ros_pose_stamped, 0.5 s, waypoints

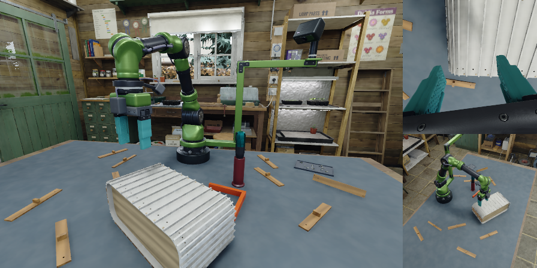R 442 -56 222, 0 0 -100, 34 94 0, 70. Camera 864 198 366, -95 -17 -26, -18 98 0
pose: {position: {x: 0.4419, y: -0.0555, z: 0.2217}, orientation: {x: 0.174, y: 0.985, z: -0.001, w: 0.001}}
gripper: {position: 0.0700}

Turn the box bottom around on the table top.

pose: {position: {x: 0.4896, y: 0.0402, z: 0.1627}, orientation: {x: 0.279, y: 0.960, z: -0.001, w: 0.001}}
